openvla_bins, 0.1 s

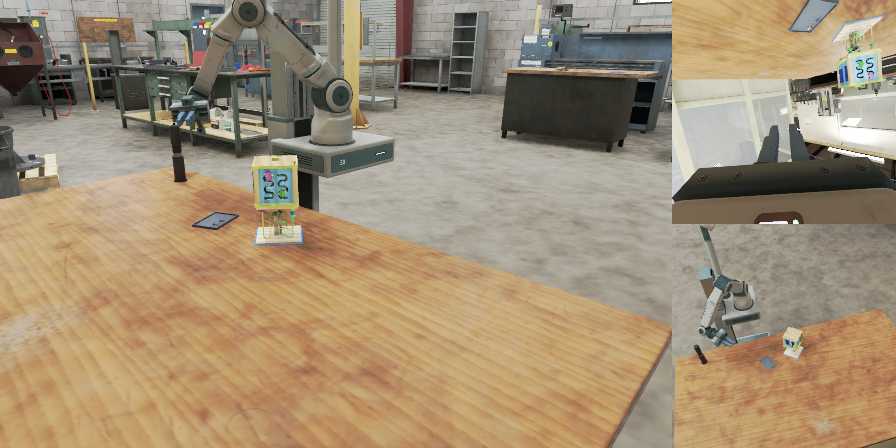R -448 -301 1449, 5 52 -85, 100 -9 0, 14. Base. Camera 1231, 0 -94 -35

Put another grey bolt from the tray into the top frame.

130 131 127 132 129 126 33 128 128 128
